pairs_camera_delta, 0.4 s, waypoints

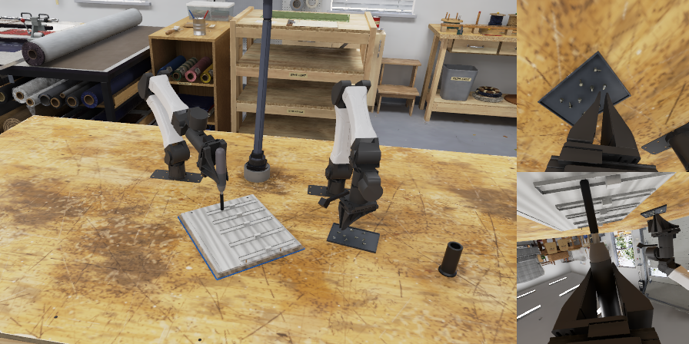R -116 23 1308, 57 65 -51, 79 -29 54, 31. L 261 167 1283, -2 87 49, -33 -47 82, 9. Camera 798, 2 -87 -49

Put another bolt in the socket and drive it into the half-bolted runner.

R: position x=+0 y=+0 z=+0 rotation rx=+0.1 ry=+0.0 rz=+0.0 grip=-5 | L: position x=+0 y=+1 z=+1 rotation rx=+0.0 ry=+0.0 rz=+0.0 grip=-1
